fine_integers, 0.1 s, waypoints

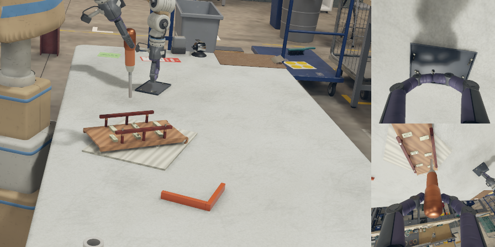R 453 -150 315, 37 42 -83, -51 83 20, 29, tips 0 -24 145, 0 22 146. L 383 368 32, 0 0 -100, -12 99 0, 0, tips 0 7 129, 0 -6 129. Base. Camera 1027 -1787 739, -21 91 -36, 96 26 9
45337,-15046,31499,-6401,25343,4551,2886,0,-2376,14522,0,2170,14584,38251,36781,3175,1833,-31344,42,0,0,710,12851,0,-639,12905,0,0,0

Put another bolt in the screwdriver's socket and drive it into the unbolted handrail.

44624,-11659,30535,-5347,24910,6007,1509,0,-5,13533,0,-1127,12946,38937,33091,4029,7957,-29473,471,0,0,101,12460,0,331,12197,-18,47,1
